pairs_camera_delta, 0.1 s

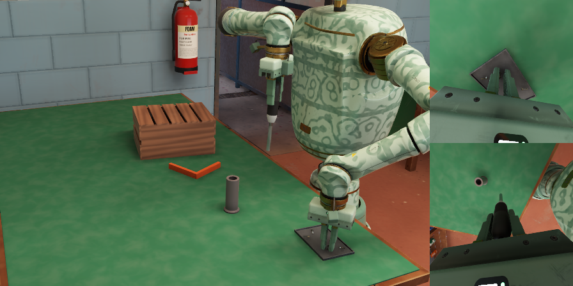R 168 -125 1391, -2 93 37, 58 -29 76, 31. L 296 268 1290, -2 93 38, -89 -19 41, 11. Base. Camera 741, 2 -93 -37

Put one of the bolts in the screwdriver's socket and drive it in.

R: position x=+0 y=-1 z=+0 grip=-31 | L: position x=+0 y=+2 z=+1
